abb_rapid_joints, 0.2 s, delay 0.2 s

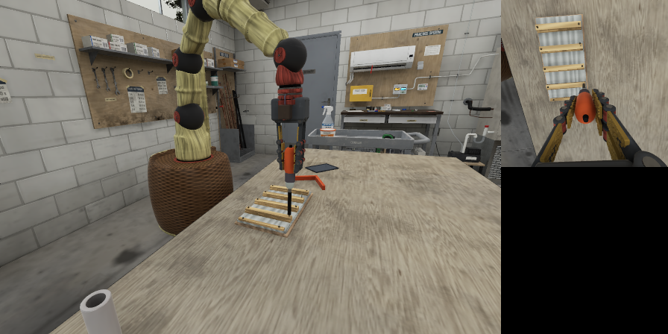R joints 23 9 25 92 1 52 72, 550 -213 958, 2 0 -100, 100 -8 2, 33. Torso joints 141. Base. Camera 712 -817 1141, -41 86 -29, 91 42 -3
MoveAbsJ [22.5,9.3,25.5,92.1,0.5,52.0,71.7], vmax, fine, tool0;
g_MoveTo 33.5;
Set_torso [140.7];
Set_base [0.0,0.0,0.0];

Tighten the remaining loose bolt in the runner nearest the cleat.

MoveAbsJ [22.5,9.2,25.4,92.1,0.4,52.2,71.7], vmax, fine, tool0;
g_MoveTo 24.0;
